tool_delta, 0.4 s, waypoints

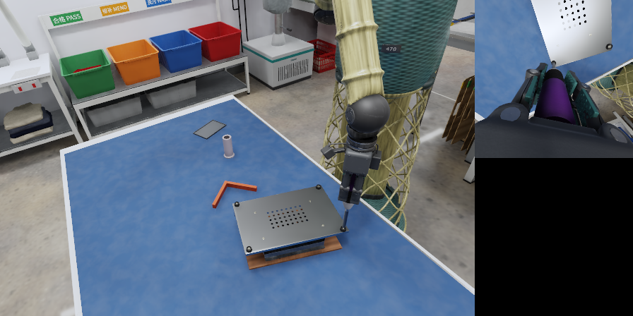R 242 582 574, -2 100 0, 39 1 92, 35. Base. Camera 831, -6 61 79, 100 9 0

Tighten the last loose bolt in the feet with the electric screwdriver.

R501499500500499465490 B500500500
